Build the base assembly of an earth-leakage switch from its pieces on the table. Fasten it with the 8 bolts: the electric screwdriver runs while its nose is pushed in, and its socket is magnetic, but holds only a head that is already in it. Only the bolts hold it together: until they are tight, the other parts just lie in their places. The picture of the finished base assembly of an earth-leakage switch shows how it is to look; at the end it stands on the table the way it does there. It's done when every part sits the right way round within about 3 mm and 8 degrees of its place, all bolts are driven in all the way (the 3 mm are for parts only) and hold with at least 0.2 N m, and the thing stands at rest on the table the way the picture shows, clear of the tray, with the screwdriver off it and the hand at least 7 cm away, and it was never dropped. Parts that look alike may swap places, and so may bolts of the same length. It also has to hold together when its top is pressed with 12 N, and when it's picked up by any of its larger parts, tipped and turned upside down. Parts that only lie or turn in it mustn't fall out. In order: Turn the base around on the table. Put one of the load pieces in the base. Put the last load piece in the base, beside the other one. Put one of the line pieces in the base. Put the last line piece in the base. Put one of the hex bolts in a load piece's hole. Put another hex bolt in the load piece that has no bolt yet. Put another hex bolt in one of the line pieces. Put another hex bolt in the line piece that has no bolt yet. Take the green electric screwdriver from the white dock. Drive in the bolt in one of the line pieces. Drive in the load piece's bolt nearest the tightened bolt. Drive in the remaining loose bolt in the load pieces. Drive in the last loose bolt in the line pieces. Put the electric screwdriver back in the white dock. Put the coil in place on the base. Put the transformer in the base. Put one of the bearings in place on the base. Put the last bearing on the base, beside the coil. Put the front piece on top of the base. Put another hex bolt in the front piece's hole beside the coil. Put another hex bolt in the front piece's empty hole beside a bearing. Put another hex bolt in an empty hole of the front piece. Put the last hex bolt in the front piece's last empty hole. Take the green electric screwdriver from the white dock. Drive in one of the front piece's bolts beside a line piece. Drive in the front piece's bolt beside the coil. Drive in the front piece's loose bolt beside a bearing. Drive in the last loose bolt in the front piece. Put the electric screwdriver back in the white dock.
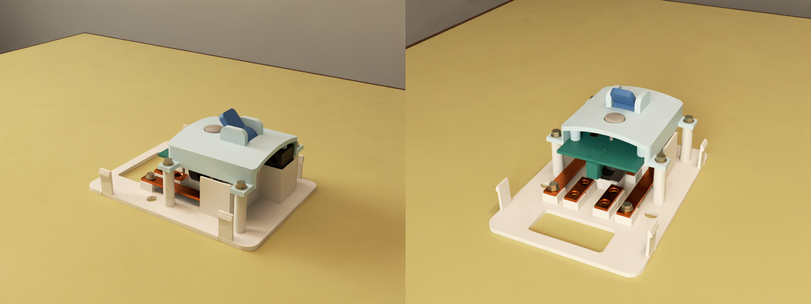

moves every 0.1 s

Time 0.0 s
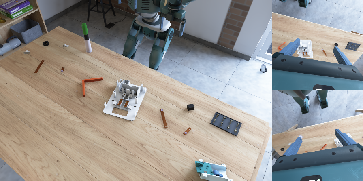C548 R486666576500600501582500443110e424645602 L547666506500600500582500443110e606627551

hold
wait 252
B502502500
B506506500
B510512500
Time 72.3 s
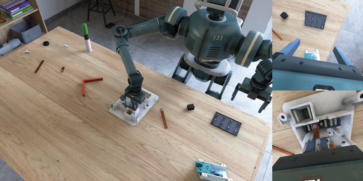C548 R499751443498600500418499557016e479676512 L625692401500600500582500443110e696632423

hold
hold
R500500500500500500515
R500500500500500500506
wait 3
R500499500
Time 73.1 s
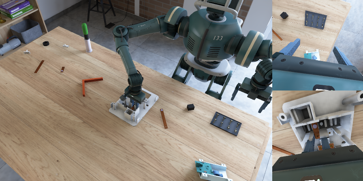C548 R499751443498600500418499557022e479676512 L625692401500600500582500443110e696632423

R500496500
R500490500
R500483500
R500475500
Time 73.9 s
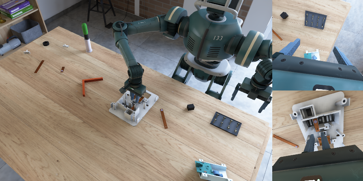C548 R499737444498600500418499557022e478670514 L625692401500600500582500443110e696632423

hold
hold
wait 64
R500497503
R500493507
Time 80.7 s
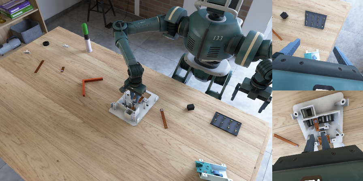C548 R499736444498600500418499557022e478670515 L625692401500600500582500443110e696632423

R500487514
R499481521
R499474528
R498468534501500499500
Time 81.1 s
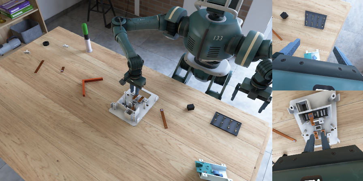C548 R499728452498600499418499557022e476667523 L625692401500600500582500443110e696632423

R498464537
R498463538
R498464539500500499500
R499463540
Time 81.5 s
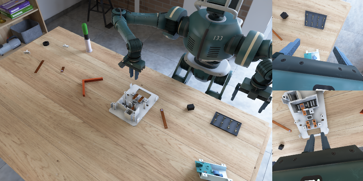C548 R498713468499600499418500557022e475663539 L625692401500600500582500443110e696632423

R499464539501500499500e506491537
R499465538
R499469533501500499500
R499474526
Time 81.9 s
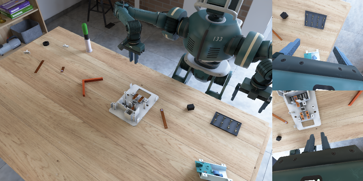C548 R497698484500600499418500557022e478660554 L625692401500600500582500443110e696633423

R499482518
R499489511
R500495505
R500499502
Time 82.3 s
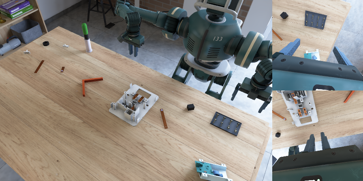C548 R497693489500600500418501557022e479660558 L625692401500600500582500443110e696633423

hold
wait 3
B500498500
B500495500
B500492500
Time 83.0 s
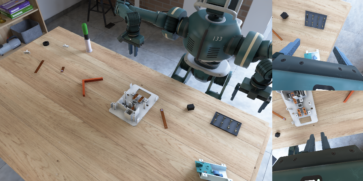C548 R496693490500600500418500557022e478660559 L624692402500600500582500443110e695633424

B500489500
B500485500
B500482500
B500479500
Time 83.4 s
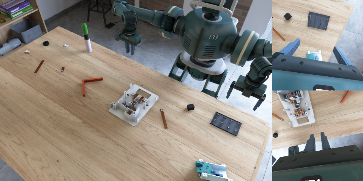C548 R491693493501600500418500557022e474660562 L619692405500600500582500443110e691633427

B500476500
B500473501
B500470501
B500468500
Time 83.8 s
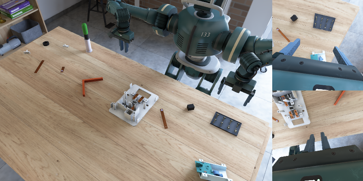C548 R482693499501600500418500557022e464660568 L610692411500600500582500443110e682633434

B500467500
B500465500
B500463500
B500462500
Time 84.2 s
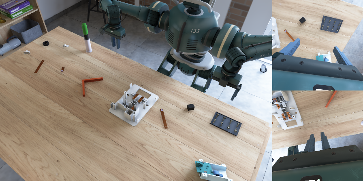C548 R470693507501600500418500557022e452660577 L598692420500600500582500443110e669633442

B500461501
B500460501
B500460500
B500460500
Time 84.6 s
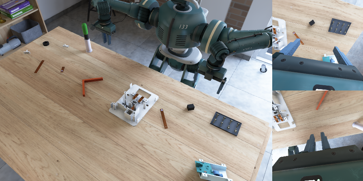C548 R456693517501600500418500557022e438660586 L584692429500600500583500443110e655633452

B500460500
B500460501
B501461501
B501463500
